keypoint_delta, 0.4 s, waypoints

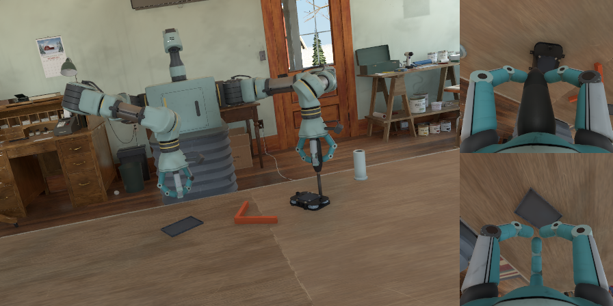R -218 386 1084, 0 100 0, -70 -1 -71, 12, tips 0 -14 133, 12 7 133, -12 7 133. L 222 359 1125, 2 100 0, -29 0 -96, 30, tips 0 22 131, 20 -12 132, -20 -11 132. Base. Camera 1247, -4 24 97, 99 15 0

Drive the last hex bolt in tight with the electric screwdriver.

R501500499502501504496501498t500500500i499500500m500500500 L501515501504500516495499487t500494496i488507493m512506493 B500500500
